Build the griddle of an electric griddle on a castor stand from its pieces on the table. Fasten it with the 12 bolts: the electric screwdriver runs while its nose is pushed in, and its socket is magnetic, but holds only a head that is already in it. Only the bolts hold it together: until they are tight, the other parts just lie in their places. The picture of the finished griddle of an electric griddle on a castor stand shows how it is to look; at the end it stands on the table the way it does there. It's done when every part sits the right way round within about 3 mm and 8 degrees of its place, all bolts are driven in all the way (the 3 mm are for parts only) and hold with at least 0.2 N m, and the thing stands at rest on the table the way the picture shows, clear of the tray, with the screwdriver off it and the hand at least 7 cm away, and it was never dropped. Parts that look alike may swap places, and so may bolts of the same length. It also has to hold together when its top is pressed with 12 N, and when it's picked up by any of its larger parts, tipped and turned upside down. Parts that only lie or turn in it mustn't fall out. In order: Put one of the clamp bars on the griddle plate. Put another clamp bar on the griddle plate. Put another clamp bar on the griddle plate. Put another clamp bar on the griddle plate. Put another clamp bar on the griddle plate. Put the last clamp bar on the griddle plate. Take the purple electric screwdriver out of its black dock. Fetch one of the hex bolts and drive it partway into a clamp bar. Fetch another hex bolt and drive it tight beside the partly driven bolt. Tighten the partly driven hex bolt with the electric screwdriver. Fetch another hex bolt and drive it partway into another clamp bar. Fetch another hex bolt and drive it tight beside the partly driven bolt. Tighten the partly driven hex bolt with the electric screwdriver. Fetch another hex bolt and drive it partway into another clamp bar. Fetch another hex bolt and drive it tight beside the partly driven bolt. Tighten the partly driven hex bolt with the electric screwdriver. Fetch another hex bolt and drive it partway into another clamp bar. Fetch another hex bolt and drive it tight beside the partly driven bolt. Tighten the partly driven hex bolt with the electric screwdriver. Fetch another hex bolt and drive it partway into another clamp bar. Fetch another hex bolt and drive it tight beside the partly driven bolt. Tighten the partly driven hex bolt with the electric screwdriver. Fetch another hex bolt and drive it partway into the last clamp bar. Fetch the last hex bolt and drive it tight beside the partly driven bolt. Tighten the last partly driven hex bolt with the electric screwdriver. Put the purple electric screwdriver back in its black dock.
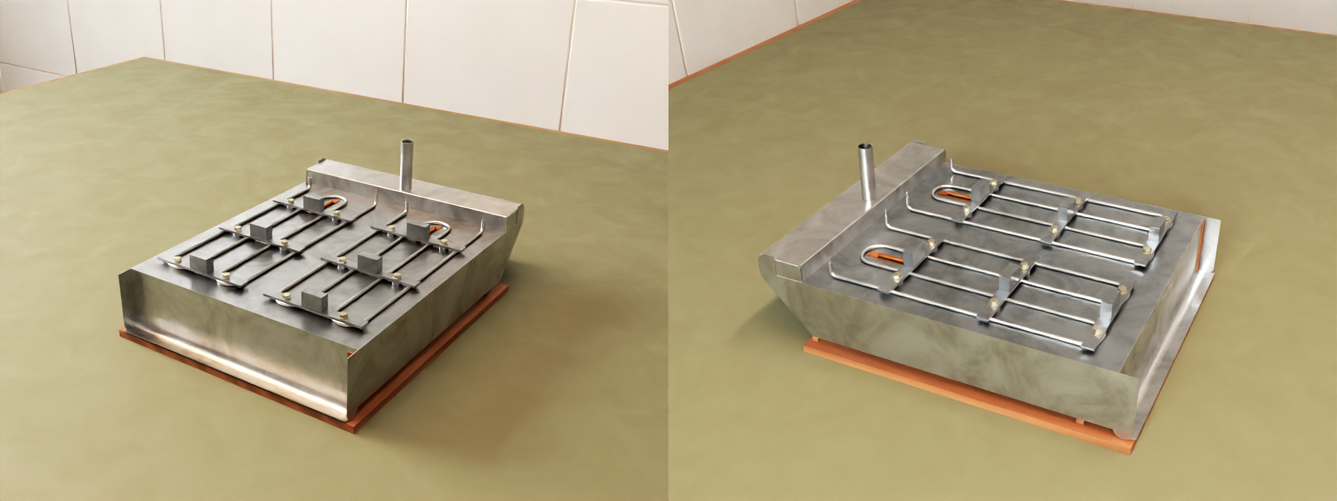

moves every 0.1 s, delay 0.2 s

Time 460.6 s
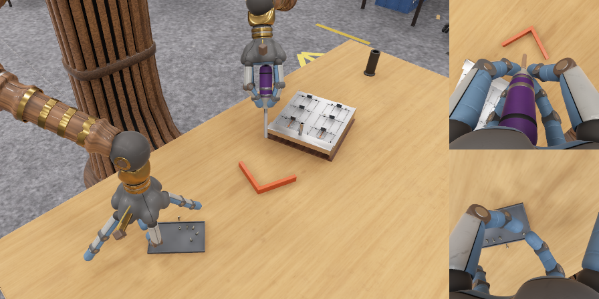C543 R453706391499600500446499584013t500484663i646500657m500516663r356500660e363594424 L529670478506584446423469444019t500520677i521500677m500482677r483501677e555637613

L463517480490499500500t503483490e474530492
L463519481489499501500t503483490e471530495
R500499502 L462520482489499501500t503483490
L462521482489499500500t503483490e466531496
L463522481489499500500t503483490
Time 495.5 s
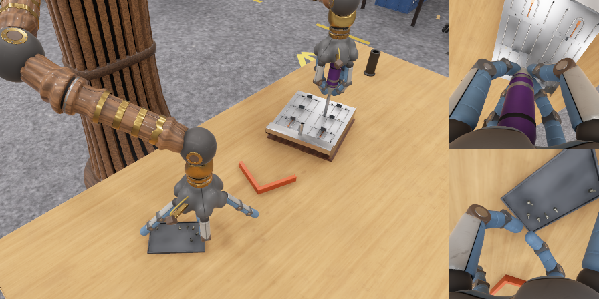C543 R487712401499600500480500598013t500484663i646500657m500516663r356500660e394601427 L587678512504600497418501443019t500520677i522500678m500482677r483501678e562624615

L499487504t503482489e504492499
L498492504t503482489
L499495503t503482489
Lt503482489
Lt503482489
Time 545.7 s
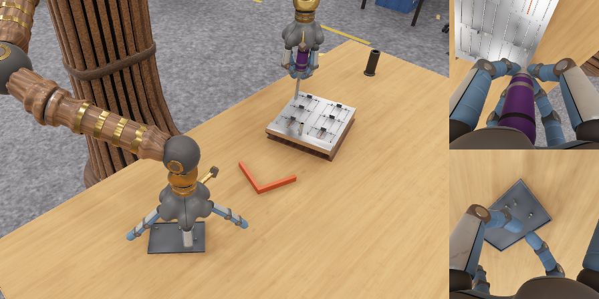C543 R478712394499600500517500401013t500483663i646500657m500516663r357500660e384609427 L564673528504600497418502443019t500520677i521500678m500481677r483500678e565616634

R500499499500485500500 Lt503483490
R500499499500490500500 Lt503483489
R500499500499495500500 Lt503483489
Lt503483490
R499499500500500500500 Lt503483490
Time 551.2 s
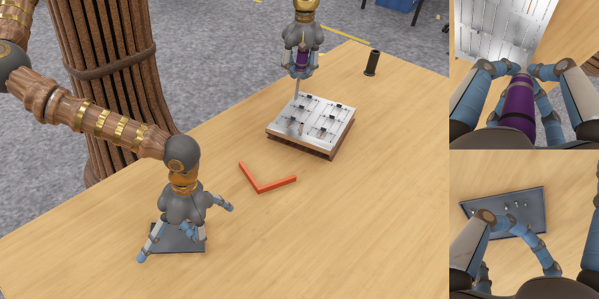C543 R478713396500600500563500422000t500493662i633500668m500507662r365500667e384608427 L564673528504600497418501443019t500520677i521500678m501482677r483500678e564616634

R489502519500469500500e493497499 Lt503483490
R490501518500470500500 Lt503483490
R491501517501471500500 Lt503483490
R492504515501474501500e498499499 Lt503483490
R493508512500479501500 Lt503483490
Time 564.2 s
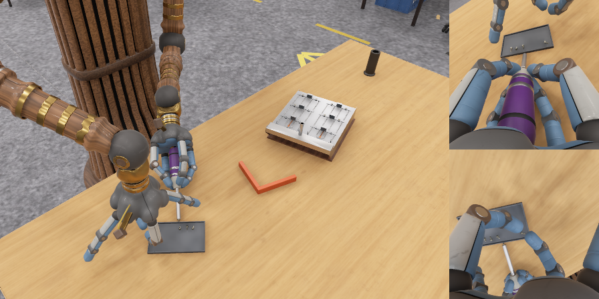C543 R452706392499600500444500583012t500484662i646500657m500516662r354500658e364591423 L467709436514541410415459468019t500520677i521500678m501481677r483500678e450686604

L499499502499495511500t503483490
L499498502499493514500t503483490e487498496
L499498502500495510500t503483490
L500499502501501499500t503483490
L500500503501505492500t503483490
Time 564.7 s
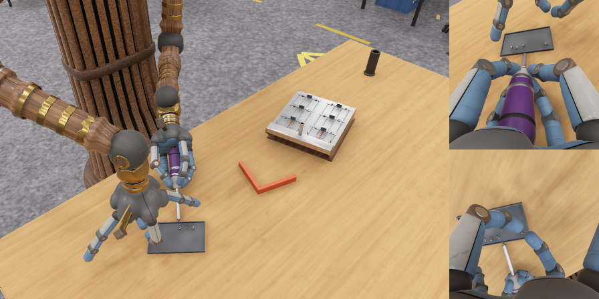C543 R452706392499600500444500583012t500484662i646500657m500516662r354500658e364591423 L467709436514541410421450464019t500520677i521500678m501481677r483500678e448686604

L500499504t503483490
L499498505500501498500t503483490
L499496507t503483490
L499494509t503483490i467502477
L500494511t503483490
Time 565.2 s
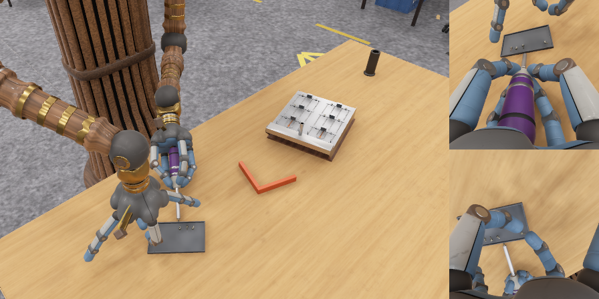C543 R453707392499600500444500583012t500484662i646500657m500516662r354500658e364591423 L467709437514541410416456467019t500520677i521500678m501481677r483500678e451686604

L499494512t503483490e541501506
L500495512t503483490i468502478
L500496512t503483490e529498504
L498497509t503483490
L499498506t503483490i467502477
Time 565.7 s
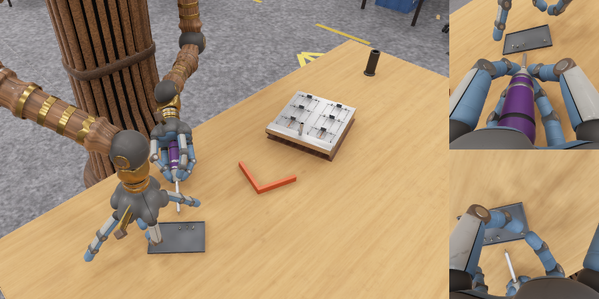C543 R453706392499600500444500583012t500484662i646500657m500516662r354500658e364591423 L466706441514541410416456467019t500520677i521500678m501481677r483500678e469687608

L500498504t503483490
Lt503483490
Lt503483490i468502478
Lt503483490
Lt503483490
Lt503483490i467502477
Lt503483490
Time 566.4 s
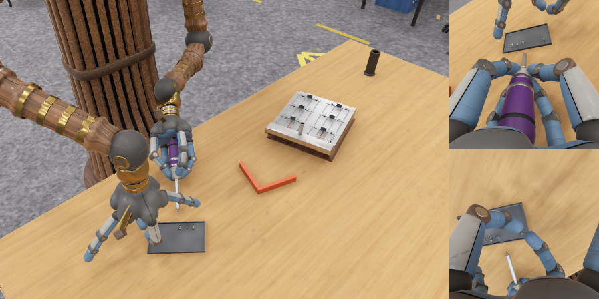C543 R452706392499600500444500583012t500484662i646500657m500516662r354500658e364591423 L466706443514541410416456467019t500520677i521500678m501481677r483500678e476686609

Lt503483490
Lt503483490i468502478
Lt503483490
Lt503483490
Lt503483490i467502477
Lt503483490
Lt503483490
Lt503483490i468502478
Lt503483490
Lt503483490
Lt503483490i467502477r520499487
Lt503483490
Lt503483490
Lt503483490i468502478
Lt503483490
Lt503483490
Lt503483490i467502477
Lt503483490
Lt503483490
Lt503483490i468502478
Lt503483490
Lt503483490
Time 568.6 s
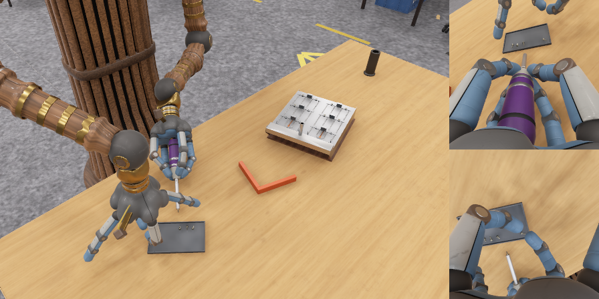C543 R452706392499600500444500583012t500484662i646500657m500516662r354500658e364591423 L466706443514541410416456467019t500520677i521500678m501481677r483500678e476686609

Lt503483490i467502477
Lt503483490
Lt503483490
Lt503483490i468502478
Lt503483490
Lt503483490
Lt503483490i467502477
Lt503483490
Lt503483490
Lt503483490i468502478
Lt503483490
Lt503483490
Lt503483490i467502477
Lt503483490
Lt503483490
Lt503483490i468502478
Lt503483490
Lt503483490i467502477
Lt503483490
Lt503483490
Lt503483490i468502478
Lt503483490
Lt503483490
Lt503483490i467502477
Lt503483490
Lt503483490
Lt503483490
Lt503483490i468502478
Lt503483490
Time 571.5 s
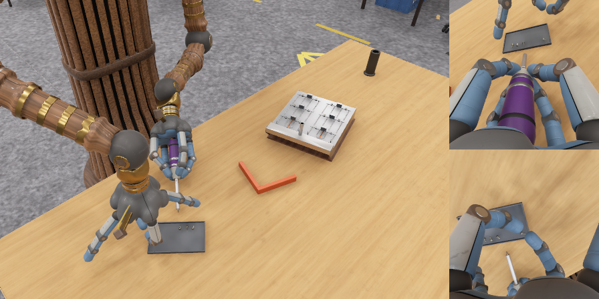C543 R452706392499600500444500583012t500484662i646500657m500516662r354500658e364591423 L466706443514541410416456467019t500520677i521500678m501481677r483500678e476686609

Lt503483490
Lt503483490i467502477
R502499502500502500500 L503496504501500500500t503483490
R504500503500506500500 L507492507503500500500t503483490
R509501505500514500500e511503500 L516487512505500501500t503483490
R515502508500522500500 L524481518507500501500t503483490
R520503510500527500500 L531477523509500501500t503483490
R522504510499530500500e520508500 L533474526510500501500t503483490
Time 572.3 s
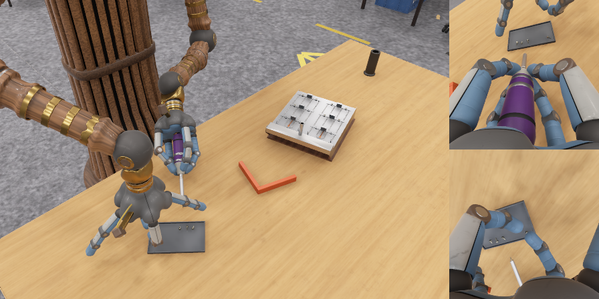C543 R455707393499600500458499591012t500484662i646500657m500516662r354500658e366591423 L471702446514546412417458465019t500520677i521500678m500481677r483500678e480685609

R521504510499531500500 L533474527510500501500t503483490e532494502
R521503511500532500500 L532475527510500501500t503483490
R522503511500532500500 L532476525510500501500t503483490i468502478
R521505511500531500500e522510503 L531479523510500501500t503483490e527489496
R521504511500530500500 L532480522510500500500t503483490
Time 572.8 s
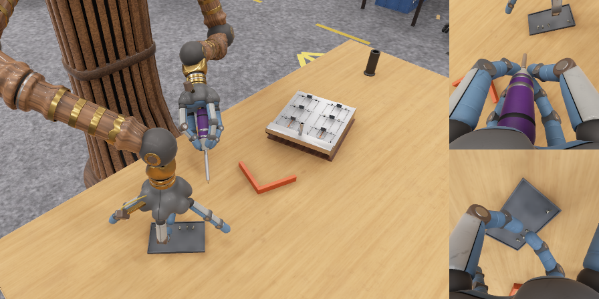C543 R467710398499600500516500599012t500484662i646500657m500516662r354500658e375595423 L489690460513560421417463458019t500520677i521500678m500481677r483500678e498681612

R520503511500529500500 L534480523511500500500t503483490i467502477e531486494
R516502509499523500500 L534481525511500501500t503483490e532484495
R510501506499514500500 L533481526511500501500t503483490e533483497
R505500504500507499500 L534482526511500501500t503483490i468502478e533482497
L535484526511500501500t503483490e533481498
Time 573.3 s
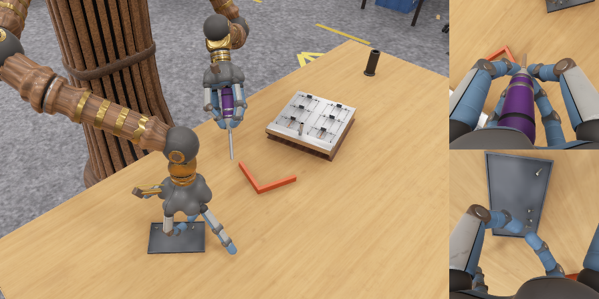C543 R478712402499600500562501579012t500484662i646500657m500516662r354500658e385599425 L506681472512574434417471452019t500520677i521500678m500482677r483500678e512675611

L537485526511499501500t503483490r520499488e533479499
L539485527512499501500t503483490
L540486528513500502500t503483490e532475500
L541488529513500502500t503483490
L542490530513500501500t503483490e529475504
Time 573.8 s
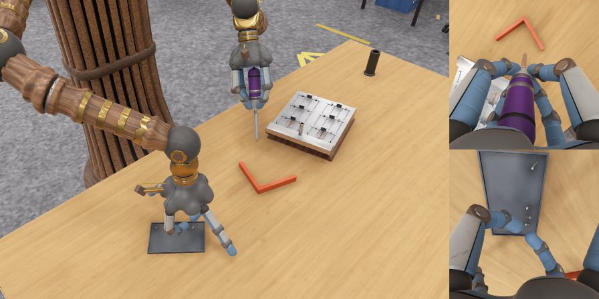C543 R479712403500600500565500576012t500484662i646500657m500516662r354500658e385599425 L526674486511586451418480447019t500520677i521500678m501482677r483501678e528665612

L542491530513500501500t503483490
L541492528513500502500t503483490e526475504
L539493526512500502500t503483490e532466508
L539495527512500501500t503483490e540452516
L540497530512500501500t503483490e543442520
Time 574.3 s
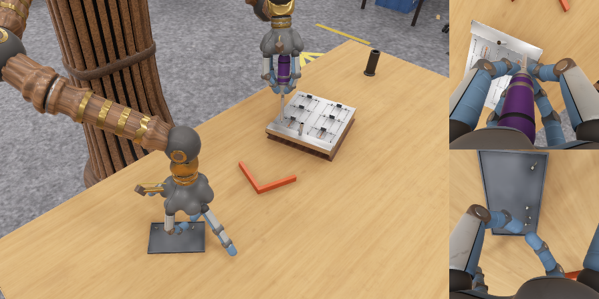C543 R479712403500600500565500576012t500484662i646500657m500516662r354500658e385599425 L548670502507596471418489444019t500520677i522500678m501482677r483501678e542652614

L539498530512500502500t503483490e539438520
L537499528511500502500t503483490e530444514
L531501523509500501500t503483490e521455509
L521504516507500501500t503483490e512472504
L512504509t503483490
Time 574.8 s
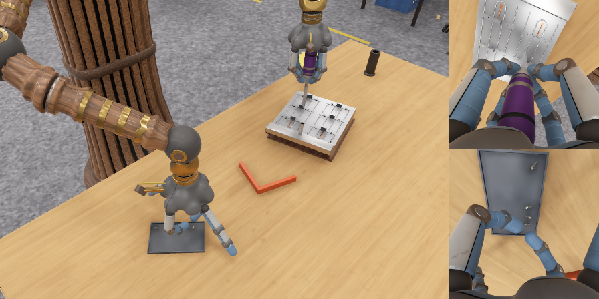C543 R479712403500600500565500576012t500484662i646500657m500516662r354500658e385599425 L570670517505600493418500443019t500520677i522500678m501482677r483501678e562624624

L504503503t503483490
L500502501t503483490
R499499501 Lt503483490
Lt503483490
Lt503483490
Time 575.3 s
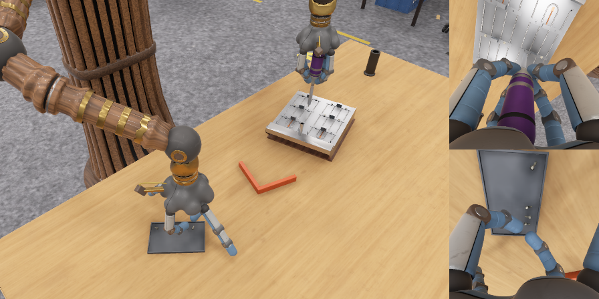C543 R479712403500600500565500576012t500484662i646500657m500516662r354500658e385599425 L574673521504600497418502443019t500520677i522500678m501482677r483501678e565617626

Lt503483490
Lt503483490
Lt503483490
Lt503483490
Lt503483490
Lt503483490
Lt503483490
L499499500t503483490
L499501500t503483490
L499503499t503483490
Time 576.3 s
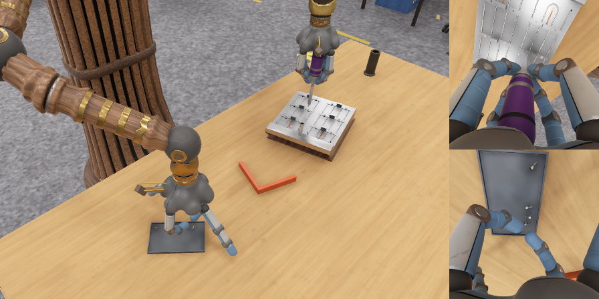C543 R479712403500600500565500576012t500484662i646500657m500516662r354500658e385599425 L574673521505600497418502443019t500520677i522500678m501482677r483501678e565617626

L500503499t503483490
L500502499t503483490
L499501500t503483490
L499501501t503483490
L499500501t503483490
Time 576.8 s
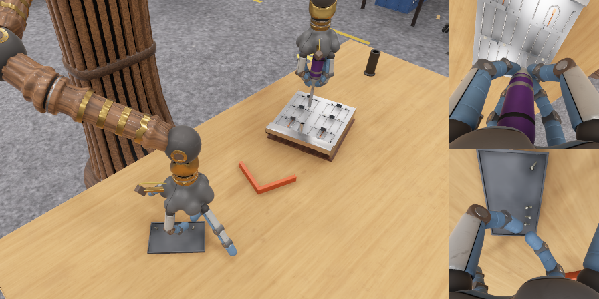C543 R479712403500600500565500576012t500484662i646500657m500516662r354500658e385599425 L575676520504600497418502443019t500520677i522501678m501482677r483501678e564618625

L499499501t503483490
Lt503483490
Lt503483490
L498498501t503483490e502497497
L498499500t503483490
L499499500t503483490
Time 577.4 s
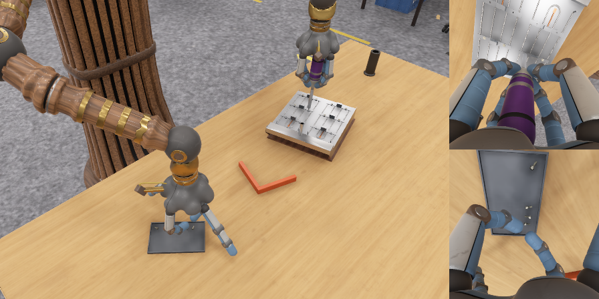C543 R479712403500600500565500576012t500484662i646500657m500516662r354500658e385599425 L575676520505600497418502443019t500520677i522500678m501482677r483501678e564619625

L500498500t503483490
L501498501t503483490
Lt503483490
L499498502t503483490
Lt503483490
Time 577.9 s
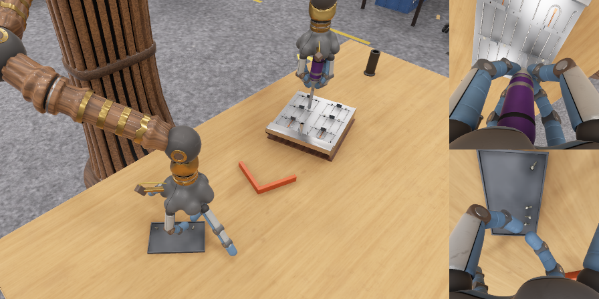C543 R479712403500600500565500576012t500484662i646500657m500516662r354500658e385599425 L575677520504600497418502443019t500520677i522501678m501482677r483501678e564618625

L498498501t503483490
L498498500t503483490i467502477
Lt503483490
L499498500t503483490
Lt503483490
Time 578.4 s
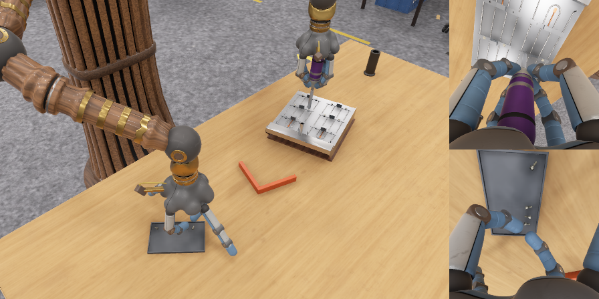C543 R479712403500600500565500576012t500484662i646500657m500516662r354500658e385599425 L575677520505600497418502443019t500520677i522501678m501482677r483501678e564619626

Lt503483490
Lt503483490
Lt503483490
Lt503483490
Lt503483490
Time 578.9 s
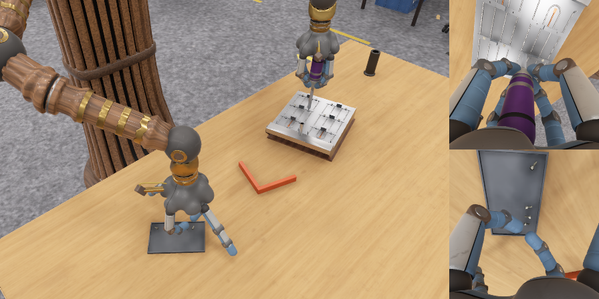C543 R479712403500600500565500576012t500484662i646500657m500516662r354500658e385599425 L575677520505600497418502443019t500520677i522501678m501482677r483501678e564619626

L499499500t503483490
Lt503483490
L498499500t503483490
L498499501t503483490
Lt503483490
L498499501t503483490
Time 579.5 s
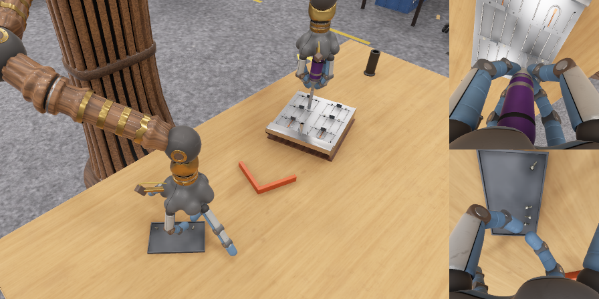C543 R479712403500600500565500576012t500484662i646500657m500516662r354500658e385599425 L575677520504600497418502443019t500520677i522501678m501482677r483501678e564619625

L498499500t503483490
L498499499t503483490
L500499499t503483490
L501499500t503483490
L501499502t503483490
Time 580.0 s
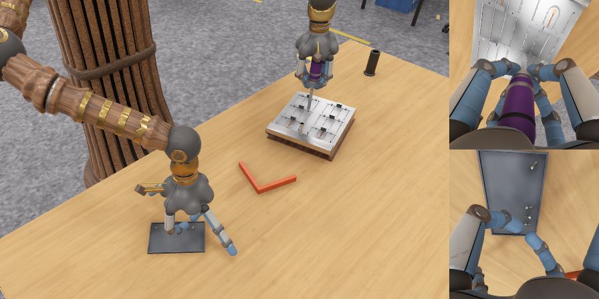C543 R479712403500600500565500576012t500484662i646500657m500516662r354500658e385599425 L574677519505600497418502443019t500520677i522500678m501482677r483500678e564619625

L500499503t503483490r520498488
L498499503t503483490
L497499502t503483490i467501477
L498499500t503483490
L499499499t503483490
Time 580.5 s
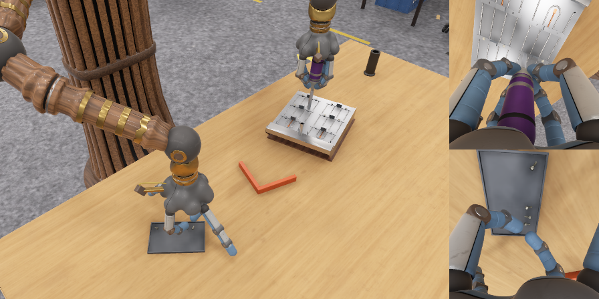C543 R479712403500600500565500576012t500484662i646500657m500516662r354500658e385599425 L575677520504600497418502443019t500520677i522501678m501482677r483500678e564619626

L501499499t503483490
L502499501t503483490r520499488
L500500502t503483490
L499501502t503483490
L498503502t503483490
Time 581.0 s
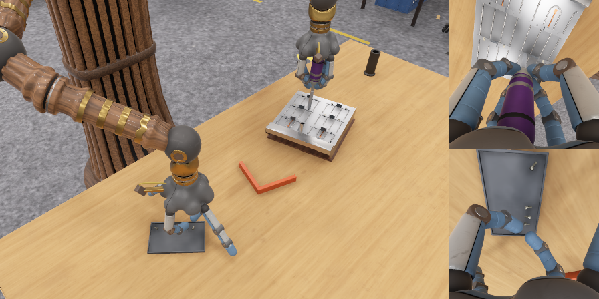C543 R479712403500600500565500576012t500484662i646500657m500516662r354500658e385599425 L575677519504600497418502443019t500520677i521501678m501482677r483501678e564619625

L498504501t503483490
L499503500t503483490
L499503500t503483490
L500503501t503483490
Lt503483490
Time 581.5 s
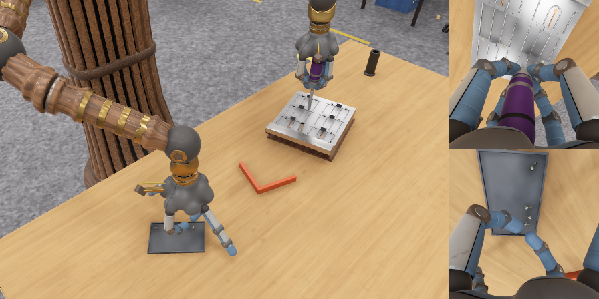C543 R479712403500600500565500576012t500484662i646500657m500516662r354500658e385599425 L575678520505600496418502443019t500520677i521501677m501482677r483501678e564620626

Lt503483490m502523485
L499502502t503483490
Lt503483490
L499503501t503483490
Lt503483490
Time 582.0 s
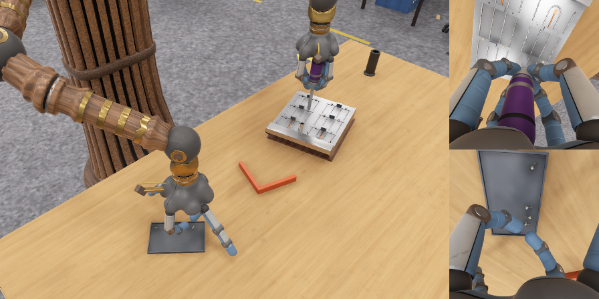C543 R479712403500600500565500576012t500484662i646500657m500516662r354500658e385599425 L575678520504600497418502443019t500520677i521501677m501482677r483501678e564620626

Lt503483490
Lt503483490e502497496
Lt503483490
L499503501t503483490
Lt503483490
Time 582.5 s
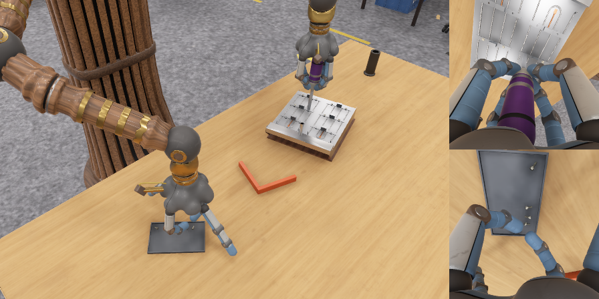C543 R479712403500600500565500576012t500484662i646500657m500516662r354500658e385599425 L575678520505600496418502443019t500520677i521501677m501482677r483501678e564620626

Lt503483490r520498488
Lt503483490
Lt503483490
Lt503483490
L499503501t503483490
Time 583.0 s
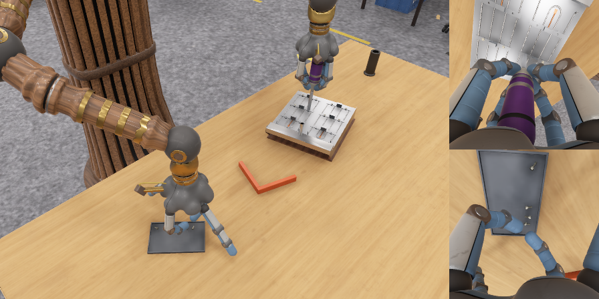C543 R479712403500600500565500576012t500484662i646500657m500516662r354500658e385599425 L575679520505600497418502443019t500520677i521500677m501482677r483501678e564620626

Lt503483490
Lt503483490
Lt503483490
Lt503483490
L499503500t503483490
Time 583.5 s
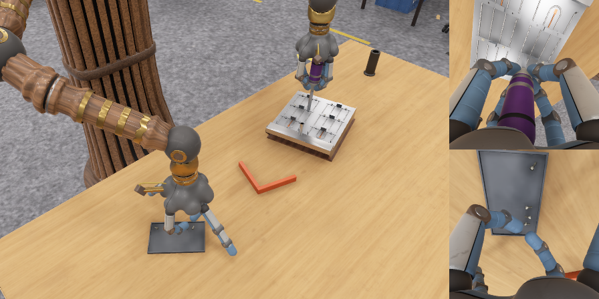C543 R479712403500600500565500576012t500484662i646500657m500516662r354500658e385599425 L575679520505600497418502443019t500520677i521500677m501482677r483501678e564620626

Lt503483490
Lt503483490
L499502501t503483490
Lt503483490i465504475m505523485r520496488
Lt503483490i465507474m509522485r520493488
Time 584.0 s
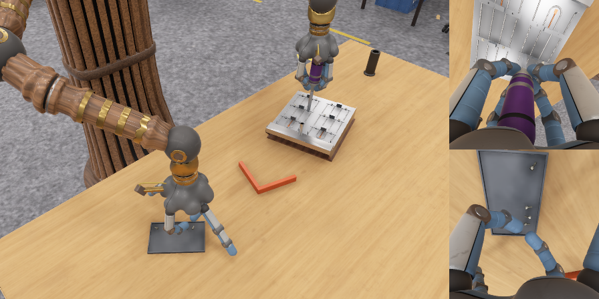C543 R479712403500600500565500576012t500484662i646500657m500516662r354500658e385599425 L575679519505600497418502443019t500520677i521499677m498482677r483502678e564620625

Lt503483490i468506477
Lt503483490
Lt503483490
Lt503483490
Lt503483490r519495488
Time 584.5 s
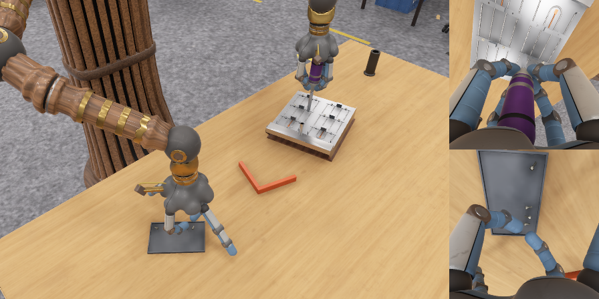C543 R479712403500600500565500576012t500484662i646500657m500516662r354500658e385599425 L575679519505600497418502443019t500520677i521499677m499482676r483501678e564620625

Lt503483490m506523485
L499501501t503483490i467505477r519494488
L499497501t503483490
L499493500t503483490
L499491501t503483490
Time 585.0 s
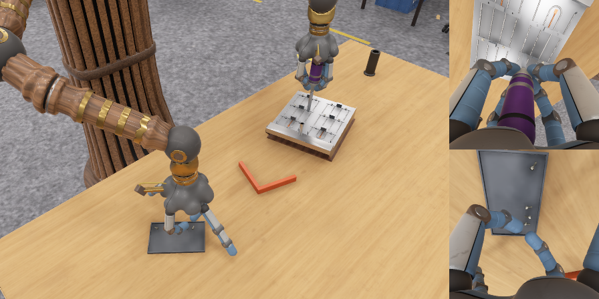C543 R479712403500600500565500576012t500484662i646500657m500516662r354500658e385599425 L575679519505600497418502443019t500520677i522500678m500482676r483501677e564620625

L498486502t503483490
L497484503t503483490
L494488505t503483490
L489492508t503483490
L484495510t503483490e499500506
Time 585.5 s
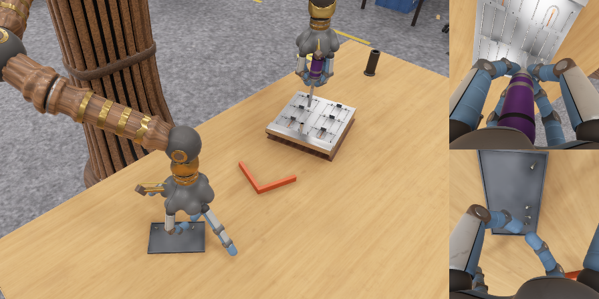C543 R479712403500600500565500576012t500484662i646500657m500516662r354500658e385599425 L574674520505600497418502443019t500520677i522500678m501482677r483501677e565618626

L481498513t503483490r519495489
L482498514t503483490e498502509
L485499512t503483490e500497507
L490499508t503483490e503492504
L494499504t503483489e505489501
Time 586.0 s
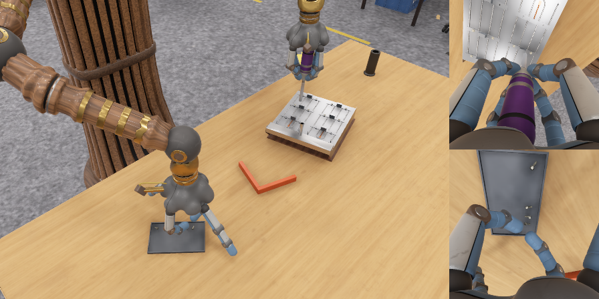C543 R479712403500600500565500576012t500484662i646500657m500516662r354500658e385599425 L566673526505600497418502443019t500520677i522500678m501482677r483500678e564619631

L497499502t503483489e505489499
Lt503483490
Lt503483490
Lt503483490
Lt503483490
